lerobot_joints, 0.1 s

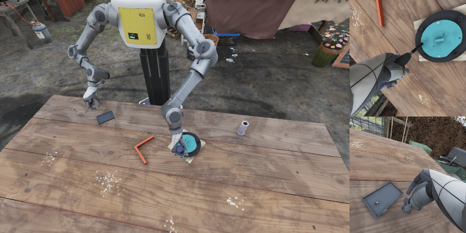R joints 9 52 -50 126 -3 -76 102, 505 -266 57, 17 22 -96, 86 -51 3, 3, tips 17 36 122, 19 65 124, 7 47 80, -11 44 72. L joints 72 49 -95 73 58 -56 -32, 793 416 136, 27 81 -52, -33 59 74, 0, tips 25 -81 122, 25 -82 99, 6 -51 83, -12 -38 77. Torso joints 766. Base. Camera 1152 409 870, -62 -12 -78, -16 99 -2
{"right_j1.pos": 8.6, "right_j2.pos": 51.7, "right_j3.pos": -50.0, "right_j4.pos": 126.3, "right_j5.pos": -3.2, "right_j6.pos": -76.0, "right_j7.pos": 102.5, "right_grip.pos": 3, "right_thumb_x.pos": 17.4, "right_thumb_y.pos": 36.4, "right_thumb_z.pos": 122.0, "right_index_x.pos": 18.6, "right_index_y.pos": 65.0, "right_index_z.pos": 123.8, "right_middle_x.pos": 7.1, "right_middle_y.pos": 46.8, "right_middle_z.pos": 80.0, "right_ring_x.pos": -10.6, "right_ring_y.pos": 43.6, "right_ring_z.pos": 71.5, "left_j1.pos": 72.2, "left_j2.pos": 48.9, "left_j3.pos": -94.8, "left_j4.pos": 72.5, "left_j5.pos": 58.0, "left_j6.pos": -56.3, "left_j7.pos": -31.5, "left_grip.pos": 0, "left_thumb_x.pos": 24.6, "left_thumb_y.pos": -80.7, "left_thumb_z.pos": 121.6, "left_index_x.pos": 24.7, "left_index_y.pos": -81.7, "left_index_z.pos": 98.5, "left_middle_x.pos": 5.5, "left_middle_y.pos": -51.0, "left_middle_z.pos": 83.0, "left_ring_x.pos": -12.2, "left_ring_y.pos": -38.1, "left_ring_z.pos": 76.6, "t1.pos": 765.6, "forward.pos": 0.0, "left.pos": 0.0, "turn_left.pos": 0.0}

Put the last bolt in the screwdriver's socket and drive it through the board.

{"right_j1.pos": 8.3, "right_j2.pos": 51.5, "right_j3.pos": -50.2, "right_j4.pos": 125.7, "right_j5.pos": -3.7, "right_j6.pos": -75.4, "right_j7.pos": 102.6, "right_grip.pos": 3, "right_thumb_x.pos": 17.8, "right_thumb_y.pos": 36.3, "right_thumb_z.pos": 122.0, "right_index_x.pos": 18.6, "right_index_y.pos": 64.8, "right_index_z.pos": 123.7, "right_middle_x.pos": 7.1, "right_middle_y.pos": 46.9, "right_middle_z.pos": 80.1, "right_ring_x.pos": -10.7, "right_ring_y.pos": 43.4, "right_ring_z.pos": 71.1, "left_j1.pos": 74.4, "left_j2.pos": 46.3, "left_j3.pos": -95.0, "left_j4.pos": 66.9, "left_j5.pos": 64.9, "left_j6.pos": -58.0, "left_j7.pos": -38.3, "left_grip.pos": 0, "left_thumb_x.pos": 28.1, "left_thumb_y.pos": -95.8, "left_thumb_z.pos": 109.2, "left_index_x.pos": 24.6, "left_index_y.pos": -76.7, "left_index_z.pos": 95.8, "left_middle_x.pos": 5.1, "left_middle_y.pos": -50.0, "left_middle_z.pos": 78.6, "left_ring_x.pos": -12.0, "left_ring_y.pos": -40.3, "left_ring_z.pos": 69.8, "t1.pos": 770.3, "forward.pos": 0.0, "left.pos": -0.1, "turn_left.pos": 0.0}
